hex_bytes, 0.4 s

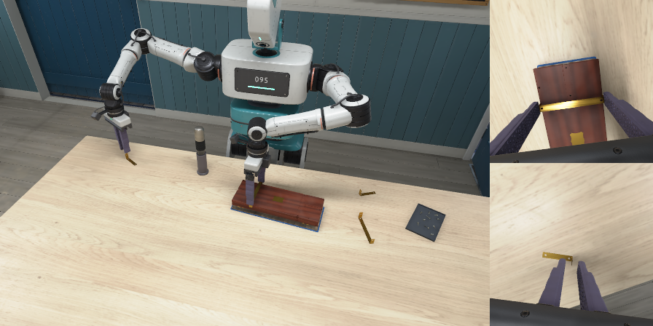R -497 882 1208, 0 100 0, -72 1 70, 22. L 43 874 945, 0 100 -1, 34 1 94, 116. Base. Camera 938, 0 62 78, 100 0 0

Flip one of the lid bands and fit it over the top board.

800800800800800800D408008008008008008002B6800800800
